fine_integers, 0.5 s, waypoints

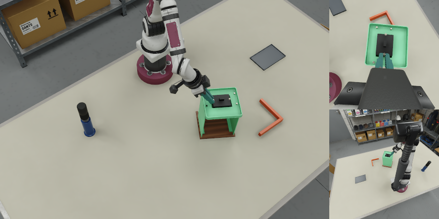R 373 -11 964, 27 43 -86, 84 -54 0, 6. Camera 899 -643 2135, -43 33 -84, 61 79 0
37267,-1112,96374,-24675,-13411,-6663,607

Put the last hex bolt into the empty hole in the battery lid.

37247,-1306,96406,-24669,-13415,-6673,0
